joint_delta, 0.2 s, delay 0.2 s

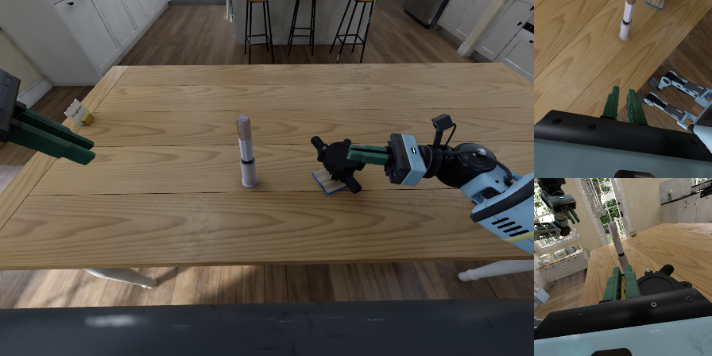R joints 57 60 -36 104 -33 46 -81, 508 -202 924, 25 97 -6, 96 -26 -7, 8. L joints 98 63 -32 129 -75 100 5, 404 255 1050, 21 -37 -91, -87 -50 0, 15. Torso joints 362. Base. Head -1 54. Camera 203 0 1253, 59 -1 -81, -2 -100 0

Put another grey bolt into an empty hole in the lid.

R499500501500501501499492 L501499500500500501501500 B502515500
